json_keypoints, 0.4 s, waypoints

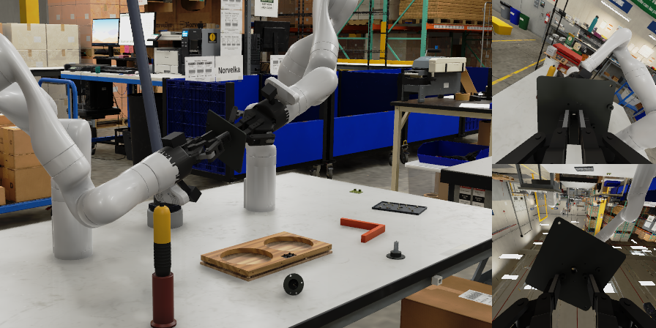R 420 -195 1069, 0 95 32, -100 1 -5, 40. L 421 -140 1069, 0 -95 -32, -87 -16 47, 11. Camera 1469 -1156 1275, -69 70 -18, 71 71 1
{"right": {"points": [420.5, -308.7, 1030.9, 449.9, -195.3, 1070.6, 390.2, -194.5, 1067.5]}, "left": {"points": [420.4, -26.6, 1106.9, 407.0, -142.9, 1076.2, 434.0, -137.9, 1061.4]}}

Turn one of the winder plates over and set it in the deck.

{"right": {"points": [419.9, -306.6, 1031.3, 444.7, -193.3, 1071.2, 394.6, -192.6, 1068.7]}, "left": {"points": [419.6, -28.2, 1106.3, 410.9, -143.7, 1073.4, 428.4, -140.5, 1063.8]}}
